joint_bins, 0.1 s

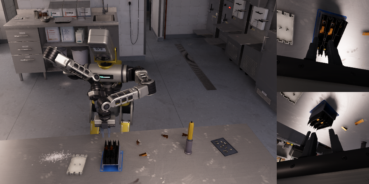R joints 136 13 -114 139 -116 59 -106, 339 11 979, 62 27 -73, -74 49 -45, 29. L joints 101 20 -100 75 -77 87 -120, 514 78 933, -1 -1 -100, -11 99 -1, 23. Torso joints 346. Base. Camera 1656 358 1864, -87 -7 -49, -8 100 0

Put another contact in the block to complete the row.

127 125 130 125 128 126 126 68 129 134 128 133 127 128 131 53 128 128 128 135
